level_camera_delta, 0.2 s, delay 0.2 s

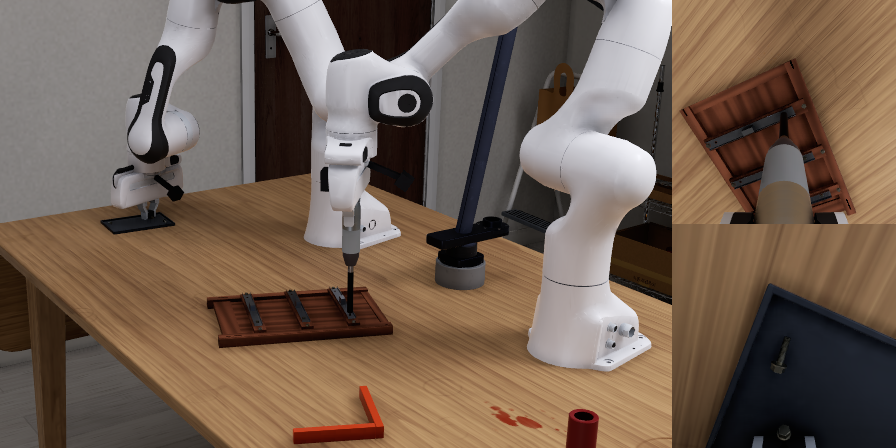R -431 758 2411, 0 100 0, -60 0 -80, 2. L 36 560 1788, 2 100 0, -19 0 -98, 32. Camera 774, 0 31 95, 100 -2 0

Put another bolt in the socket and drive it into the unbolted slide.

R500500500500500500498 L500500500500500500468
